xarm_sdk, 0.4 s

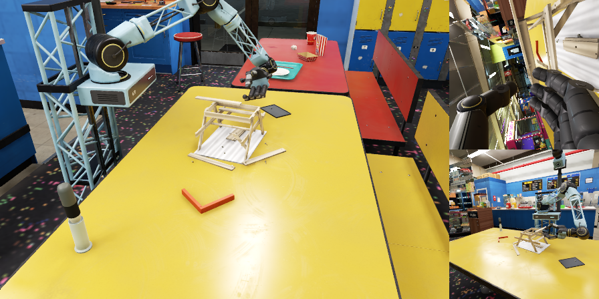R 630 181 188, -23 -97 -10, 31 3 -95, 23, tips 0 -24 176, 30 23 178, 0 22 178, -30 22 179. Base. Camera 729 -1325 729, -13 86 -49, 99 14 -1
arm.set_servo_cartesian([629.7, 180.5, 187.8, -96.3, 17.3, 164.6])
arm.set_gripper_position(129)
arm.move_thumb(0.0, -24.3, 176.1)
arm.move_index(30.3, 22.6, 178.4)
arm.move_middle(0.0, 22.1, 178.4)
arm.move_ring(-30.3, 21.9, 178.7)
base.move(0.0, 0.0, 0.0)

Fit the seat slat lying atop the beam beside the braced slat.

arm.set_servo_cartesian([600.9, 177.8, 207.3, -100.1, 46.7, 161.2])
arm.set_gripper_position(128)
arm.move_thumb(0.0, -24.5, 176.1)
arm.move_index(30.3, 22.8, 178.3)
arm.move_middle(0.0, 22.2, 178.4)
arm.move_ring(-30.3, 22.1, 178.6)
